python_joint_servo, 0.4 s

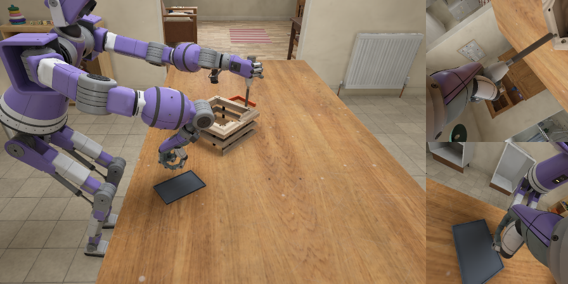R joints 122 46 -111 64 112 -103 -150, 491 -360 50, 4 -10 -99, -97 22 -6, 0, tips 17 39 106, 19 51 108, 7 43 69, -10 41 62. L joints 106 1 -63 52 -4 -36 -25, 825 -25 270, 90 42 -10, -42 91 4, 0, tips 35 -65 102, 20 -38 68, 6 -37 67, -10 -33 62. Torso joints 343. Base. Camera 605 -1076 638, 2 83 -56, 100 -2 1
right.servo_j([2.137, 0.805, -1.936, 1.119, 1.952, -1.798, -2.613])
right.gripper.move(0.000)
right.move_thumb(0.017, 0.039, 0.106)
right.move_index(0.019, 0.051, 0.108)
right.move_middle(0.007, 0.043, 0.069)
right.move_ring(-0.010, 0.041, 0.062)
left.servo_j([1.857, 0.017, -1.096, 0.909, -0.067, -0.624, -0.438])
left.gripper.move(0.000)
left.move_thumb(0.035, -0.065, 0.102)
left.move_index(0.020, -0.038, 0.068)
left.move_middle(0.006, -0.037, 0.067)
left.move_ring(-0.010, -0.033, 0.062)
torso.move(0.343)
base.move(0.000, 0.000, 0.000)

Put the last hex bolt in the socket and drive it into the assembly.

right.servo_j([2.193, 0.881, -1.872, 1.344, 2.176, -1.659, -2.418])
right.move_thumb(0.018, 0.040, 0.106)
right.move_index(0.019, 0.049, 0.106)
right.move_middle(0.007, 0.043, 0.070)
right.move_ring(-0.010, 0.040, 0.062)
left.servo_j([1.889, 0.181, -1.104, 1.193, 0.347, -0.823, -0.611])
left.move_thumb(0.034, -0.066, 0.101)
left.move_index(0.022, -0.045, 0.058)
left.move_middle(0.005, -0.046, 0.057)
left.move_ring(-0.011, -0.043, 0.052)
torso.move(0.341)
